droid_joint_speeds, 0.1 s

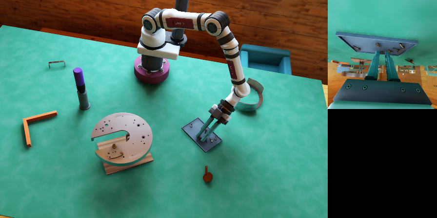R joints -63 61 90 -77 70 127, 340 276 17, 57 -47 -67, 64 77 0, 16. Camera 1067 175 1042, -63 -6 -77, -18 98 7

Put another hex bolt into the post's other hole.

[0.00, 0.00, 0.00, -0.01, 0.00, 0.02, 1.00]
